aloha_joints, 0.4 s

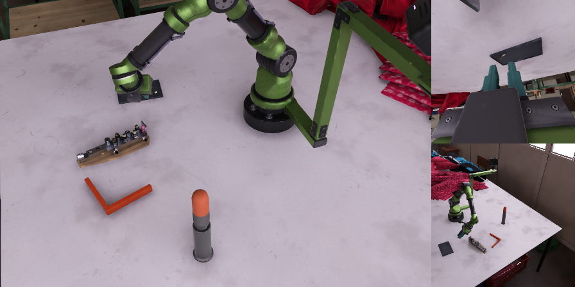R joints -17 34 -23 103 -48 73 -75, 372 -136 96, -24 -58 -78, 92 -39 0, 19. Camera 510 875 858, -25 -67 -70, -93 35 -1
[-0.289, 0.590, -0.398, 1.803, -0.842, 1.273, -1.302, 0.20]

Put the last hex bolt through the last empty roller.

[-0.012, 0.539, -0.381, 1.800, -0.532, 1.206, -1.325, 0.20]
